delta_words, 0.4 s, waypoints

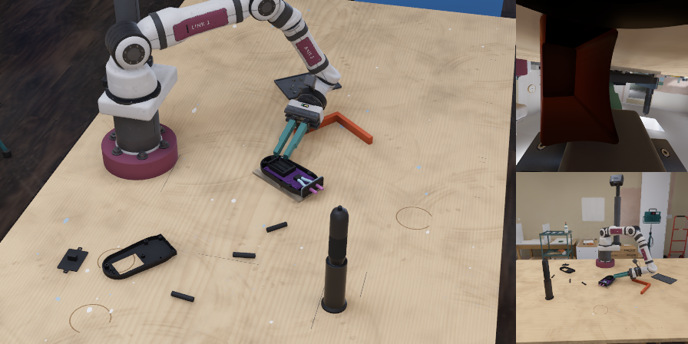R 45 1122 1555, -43 28 -86, 89 1 -45, 13. Camera 1160, -1 60 80, 100 1 0

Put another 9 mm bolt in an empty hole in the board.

R right 4 up 12 away 7
